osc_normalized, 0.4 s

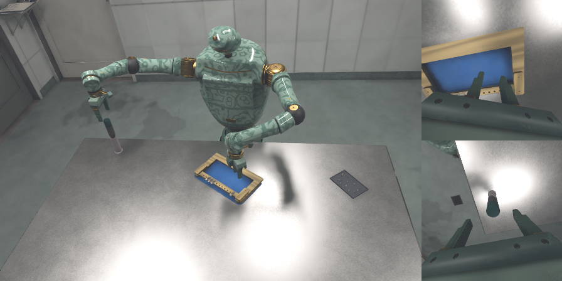R 492 -580 272, 0 0 -100, 98 21 0, 90. L 551 163 80, 0 0 -100, 72 70 0, 34. Base. Camera 1582 544 1282, -67 -33 -66, -35 93 -11

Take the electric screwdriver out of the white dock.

[0.017, 0.013, -0.222, 0.000, 0.000, 0.000, -0.63, 0.000, 0.000, 0.000, 0.000, 0.000, 0.000, 0.37, 0.000, 0.000, 0.000]
